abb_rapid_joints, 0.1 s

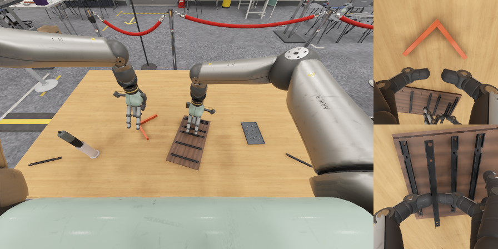R joints 95 10 -116 77 -67 13 -4, 567 -51 42, -5 1 -100, -95 30 5, 4, tips 0 -13 129, 23 78 145, 0 8 131, -23 84 143. L joints 114 35 -126 97 -66 16 -40, 558 235 132, 0 0 -100, 98 -17 0, 16, tips 0 17 129, 23 -102 129, 0 -16 130, -23 -102 129. Torso joints 684. Base. Head 0 55. Camera 128 1 640, 57 0 -82, 0 -100 0
T_ROB_R: MoveAbsJ [95.4,10.0,-116.2,77.1,-66.8,13.4,-4.5], vmax, fine, tool0;
T_ROB_R: g_MoveTo 3.5;
T_ROB_R: Set_thumb [0.0,-13.0,128.8];
T_ROB_R: Set_index [23.0,77.8,145.4];
T_ROB_R: Set_middle [0.0,8.2,130.5];
T_ROB_R: Set_ring [-23.0,83.8,143.2];
T_ROB_L: MoveAbsJ [113.5,34.8,-125.7,97.0,-66.1,16.4,-40.4], vmax, fine, tool0;
T_ROB_L: g_MoveTo 15.6;
T_ROB_L: Set_thumb [0.0,17.3,128.6];
T_ROB_L: Set_index [23.0,-102.2,129.4];
T_ROB_L: Set_middle [0.0,-16.1,130.2];
T_ROB_L: Set_ring [-23.0,-102.4,129.5];
Set_torso [684.1];
Set_base [0.0,0.0,0.0];
Set_head [-0.1,54.9];

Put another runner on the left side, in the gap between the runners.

T_ROB_R: MoveAbsJ [94.7,9.8,-116.4,76.6,-66.2,12.9,-4.7], vmax, fine, tool0;
T_ROB_R: g_MoveTo 0.0;
T_ROB_R: Set_thumb [0.0,-8.9,126.4];
T_ROB_R: Set_index [23.0,77.7,145.5];
T_ROB_R: Set_middle [0.0,1.8,127.1];
T_ROB_R: Set_ring [-23.0,88.2,139.6];
T_ROB_L: g_MoveTo 15.5;
T_ROB_L: Set_thumb [0.0,17.4,128.5];
T_ROB_L: Set_index [23.0,-102.2,129.8];
T_ROB_L: Set_middle [0.0,-16.2,130.2];
T_ROB_L: Set_ring [-23.0,-101.8,129.6];
